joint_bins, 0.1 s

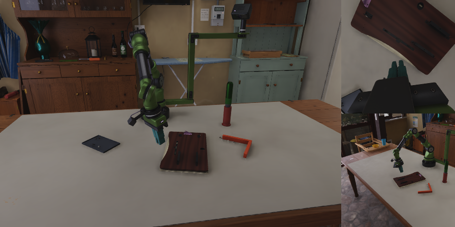R joints 24 37 23 94 -22 70 -141, 428 -13 69, -12 21 -97, 87 48 0, 6. Camera 1257 -93 507, -92 14 -36, 15 99 0

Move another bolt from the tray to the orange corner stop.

119 131 130 125 127 129 133 39
